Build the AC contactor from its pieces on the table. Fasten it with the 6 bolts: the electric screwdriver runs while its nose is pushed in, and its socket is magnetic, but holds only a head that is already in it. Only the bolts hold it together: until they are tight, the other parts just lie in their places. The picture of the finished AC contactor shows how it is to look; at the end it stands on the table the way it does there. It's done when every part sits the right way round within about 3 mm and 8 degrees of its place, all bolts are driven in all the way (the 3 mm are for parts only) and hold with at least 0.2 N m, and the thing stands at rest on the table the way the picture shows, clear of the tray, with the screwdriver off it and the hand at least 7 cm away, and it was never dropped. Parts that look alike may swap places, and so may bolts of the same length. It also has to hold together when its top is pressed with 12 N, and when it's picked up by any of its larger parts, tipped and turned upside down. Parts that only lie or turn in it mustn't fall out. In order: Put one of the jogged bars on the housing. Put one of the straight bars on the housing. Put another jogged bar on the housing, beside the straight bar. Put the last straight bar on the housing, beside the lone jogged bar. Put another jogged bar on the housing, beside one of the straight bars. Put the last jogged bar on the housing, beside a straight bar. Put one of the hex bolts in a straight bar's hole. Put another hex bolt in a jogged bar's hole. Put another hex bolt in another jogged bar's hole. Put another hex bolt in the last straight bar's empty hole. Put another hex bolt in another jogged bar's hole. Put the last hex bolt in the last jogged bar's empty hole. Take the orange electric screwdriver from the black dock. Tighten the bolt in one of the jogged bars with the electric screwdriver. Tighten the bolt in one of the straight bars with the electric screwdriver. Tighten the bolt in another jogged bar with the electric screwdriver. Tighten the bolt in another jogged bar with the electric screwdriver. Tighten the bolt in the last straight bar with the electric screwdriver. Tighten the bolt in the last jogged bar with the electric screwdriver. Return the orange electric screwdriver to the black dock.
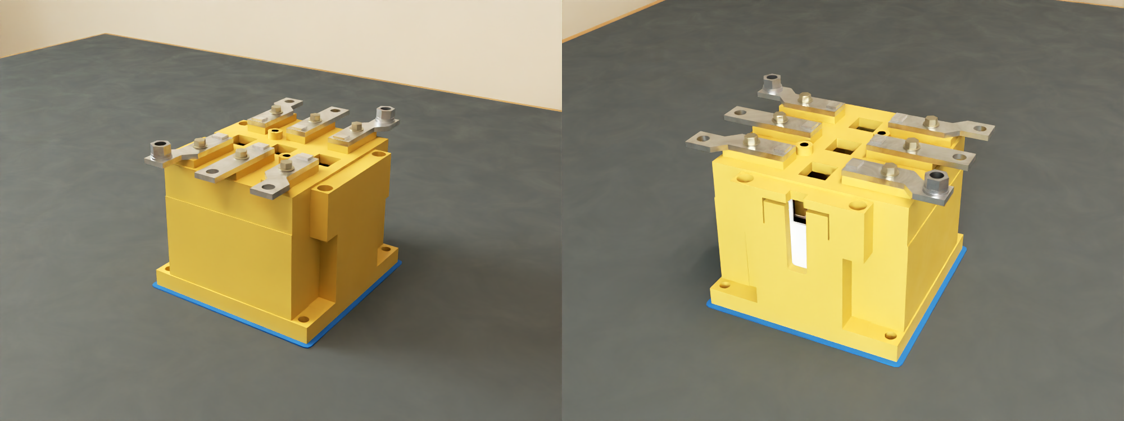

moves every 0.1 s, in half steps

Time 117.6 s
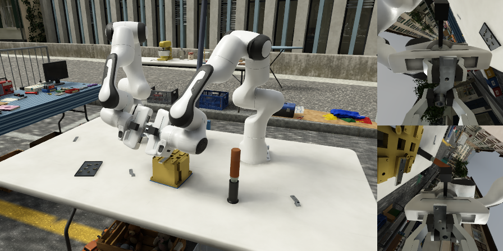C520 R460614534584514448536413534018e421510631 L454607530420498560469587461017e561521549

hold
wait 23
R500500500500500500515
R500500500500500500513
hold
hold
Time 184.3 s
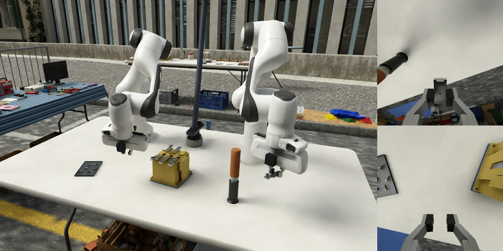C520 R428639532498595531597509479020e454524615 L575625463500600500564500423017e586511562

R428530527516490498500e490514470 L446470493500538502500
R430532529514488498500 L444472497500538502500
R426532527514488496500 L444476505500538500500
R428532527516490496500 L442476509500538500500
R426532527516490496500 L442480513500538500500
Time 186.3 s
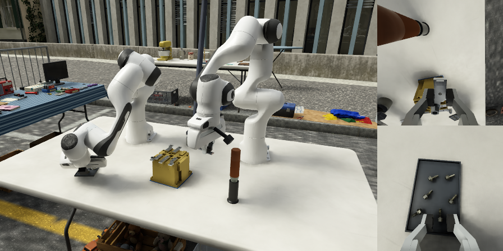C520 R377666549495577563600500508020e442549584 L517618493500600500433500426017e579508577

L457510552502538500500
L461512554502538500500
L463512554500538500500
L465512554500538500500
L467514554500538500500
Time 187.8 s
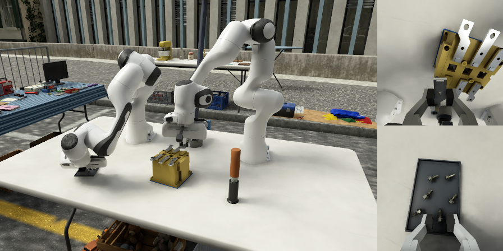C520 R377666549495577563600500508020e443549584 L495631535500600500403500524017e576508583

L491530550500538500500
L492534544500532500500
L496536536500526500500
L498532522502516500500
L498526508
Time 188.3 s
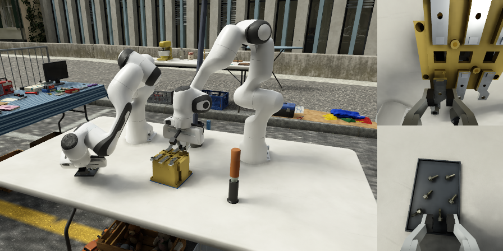C520 R377666549495577563600500508020e443549584 L494640544500600500411500546017e572509580

L500516500
hold
hold
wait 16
L500502500
L500504498
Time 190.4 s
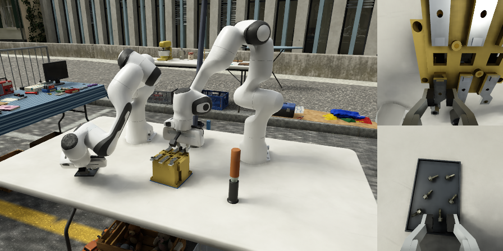C520 R377666549495577563600500508020e443549584 L494641544500600501411499546017e570510578

hold
L498502498
L498504500
L500506500
L500506500498502500500
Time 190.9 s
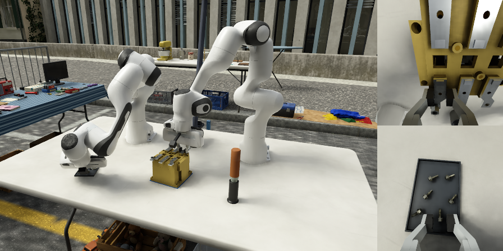C520 R377666549495577563600500508020e443549584 L494642544500600500411499546017e569510577

L500504500
L500504500
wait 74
R500502500 L500502500500500500514
R500508498500502500500 L500502500500500500510
R500514498500504500500
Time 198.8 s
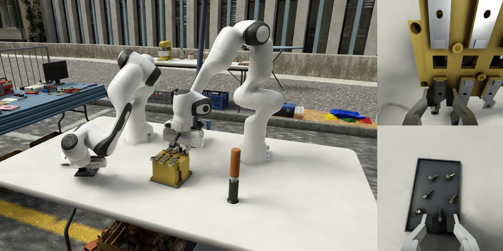C520 R377667548495578563600500508020e442549584 L494643544500600500411500547017e569510577

R500516500
R500514500
R500510500
hold
R500502500
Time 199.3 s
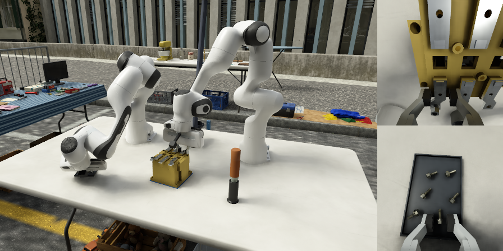C520 R377670548496577563600500507020e442551582 L494643544500600500412500547027e569510576

R500500500498500500480
hold
hold
hold
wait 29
R500490500e494492504 L500494500
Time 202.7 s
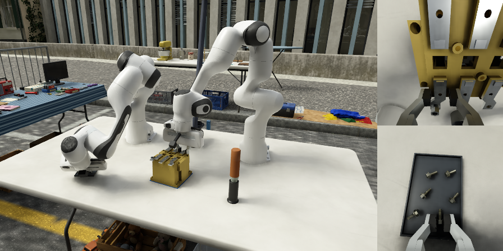C520 R377670548496578562600500507011e442551583 L494643544500600500412500547027e569510576

R500474500 L500484500
R512454500496500498500 L502470498
R532442504490498494500 L506456492500500500533
R556438509482494488500 L516448480500498500500
R576440513476492482500e497404584 L528448464e538494546
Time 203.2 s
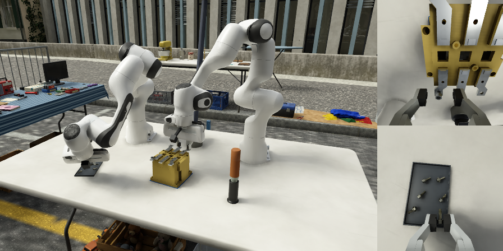C520 R383658549498582557600496508011e443539591 L495634542499600500411500546047e575508584

R588446511472490480500 L539454452
R590452509470490480500 L545460446500498498500
R588458509470488480500 L547464442500496498500
R586462507468488480500 L549466443500496500500
R584464505470486480500e425442591 L549466441500496500500
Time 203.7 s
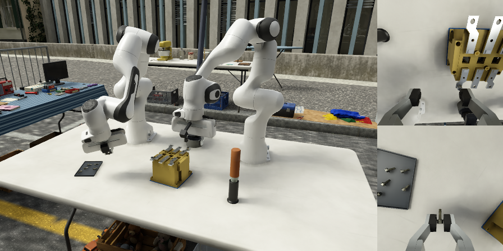C520 R406646552510594533596482522011e436517616 L507624528499600500410499545060e583508592

R580466505470486480500 L547466440
R578468503470484480500 L547464442500496498500
R576470501470484480500 L549462445
R572472497470482482500 L549462445500496498500
R568472497470482482500 L551464445500494500500
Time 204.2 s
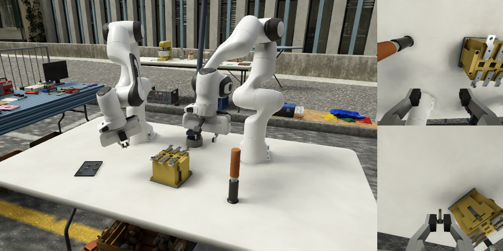C520 R427638552523597509587475542011e414509635 L519614513500600500409500542060e587508594

R566474495472482482500e454500532 L555468447500494500500
R564476493472482480500 L557474447
R560480489472480482500 L559482447500496498500
R556480485472480482500 L561486447
R554482483472478484500 L561490449500496498500
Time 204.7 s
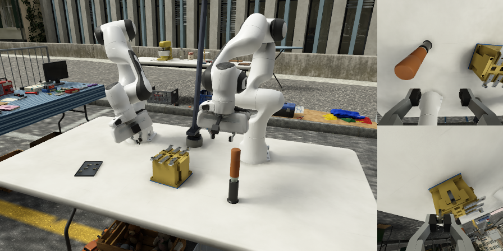C520 R443632550539592490574475563011e403510639 L534608499500600500408499539060e589508594

R554482481472478484500 L557498453
R554484477472478484500e458518474 L544508462
R552486473472478486500 L532514472498498500500
R554490463472476488500 L520516484
R563496453474476492500 L510514494
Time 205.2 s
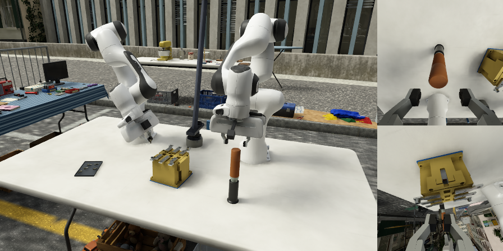C520 R457628543554581478555485582011e391516631 L545610490500600500407500537060e589508589

R569508445480476502500 L502510500
R571518437486476516500
R561526439494480522500
R543530452498486522500
R522530470500494516500
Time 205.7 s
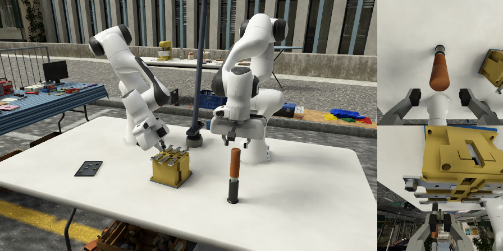C520 R473633529550585482538498593011e405519612 L545611490500600500407500537060e588508589

R508524488500498510500
R500516498
hold
hold
R500498498
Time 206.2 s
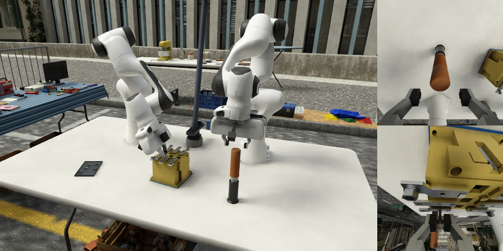C520 R474637527546587482537499593011e408521609 L546611490500600500407500537060e588508589

hold
R500500500
hold
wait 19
R498502500498500500500
R498506500
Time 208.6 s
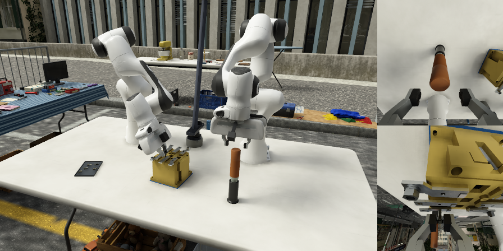C520 R474637527546587482537500593011e408521609 L546611490500600500407500537060e588508589

R498508500
R500508500
R500506500
R500506500
R500504500
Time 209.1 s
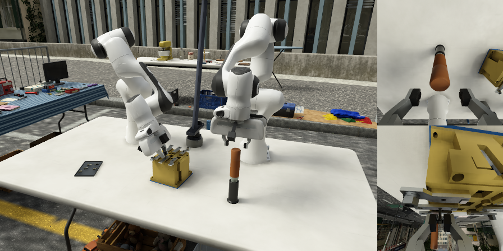C520 R474639527546587481537500593011e408522607 L546611490500600500407500537060e588508589

hold
hold
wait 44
R500502500500500498500
R500502500498500492500
R498502500494500484500
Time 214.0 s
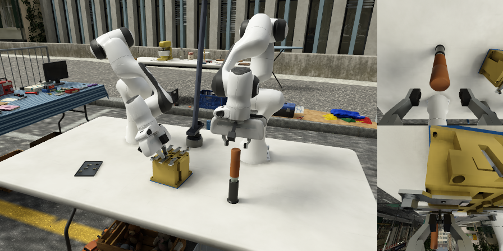C520 R474640527548586481537500593011e406523606 L546611490500600500407500537060e588508589

R498504500494500484500
R500504500496500486514
R502502500498500492509
hold
hold
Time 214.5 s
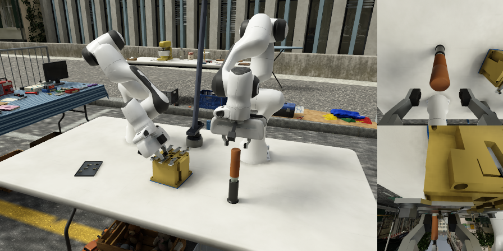C520 R474640527556580478537500593021e396528603 L546611490500600500407500537060e588508589

hold
hold
R498498500
R496484502
R488470502500498502500
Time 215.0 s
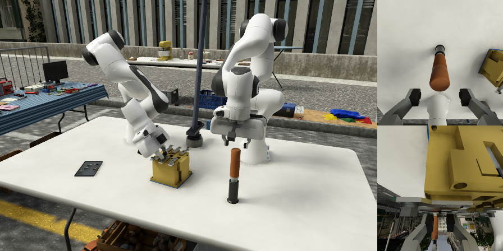C520 R473639527556580478537499593020e395527605 L546611490500600500407500537060e588508589

R472464494500494504500
R452468481498488506500
R424476469496478510500
R404486465496470514500
R392500467496466516500
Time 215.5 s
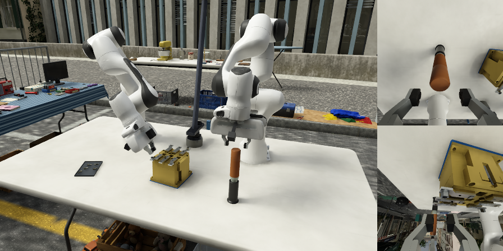C520 R459632522552584484523505597020e394522613 L546611490500600500407500537060e588508589

R392514475496464516500
R392530487496464516500
R396542499498464514500
R398552513498466512500
R402556523498466512500
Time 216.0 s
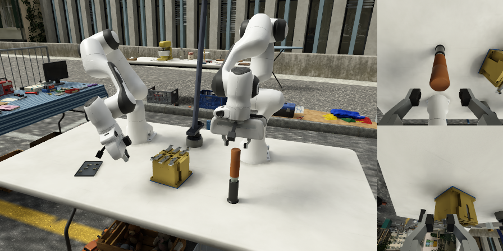C520 R431640520544590497488509599020e386526613 L545611490500600500407500537060e588508589

R406558531498466512500
R410556537500466510500
R409554547500468510500
R409548553500468508500
R409540559502468508500
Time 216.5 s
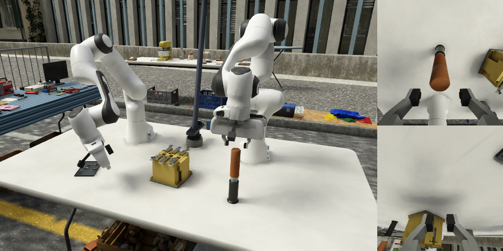C520 R407655530535593509457508590020e378530614 L546611490500600500407500537060e588508589

R407530561504468508500
R407518565502468506500
R407512567502468506500
R407510569504470506500
R413510565504472504500
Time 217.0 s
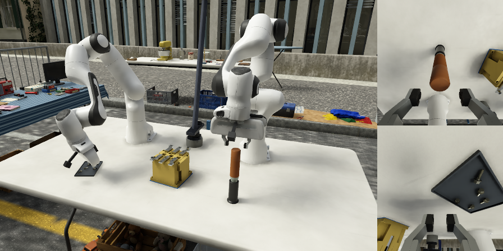C520 R382660547525595519432503573020e374529622 L546611490500600500407500537060e588508589

R425520557504476502500
R446528541504482502500
R472530524
R490524508502498502500
hold
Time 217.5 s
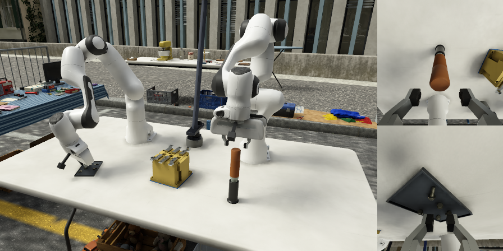C520 R370666557521595525423501563020e370531624 L546611490500600500407500537060e588508589

hold
hold
R502500500
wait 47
R500502500
R498510500
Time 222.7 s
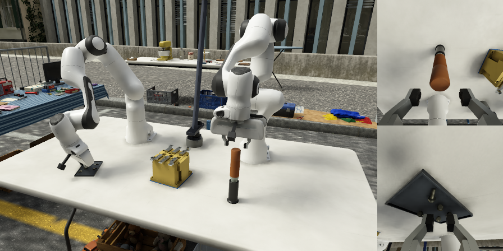C520 R370667557521595525423500563020e370532624 L546611490500600500407500537060e588508589

R498516500
R500518500
R500514500
R500510500
hold
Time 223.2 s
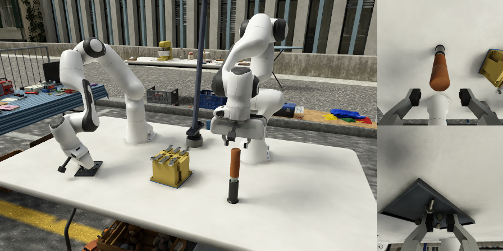C520 R370671557521595525423500563020e368534622 L546611490500600500407500537060e588508589

hold
R500500500500500500480
hold
hold
hold
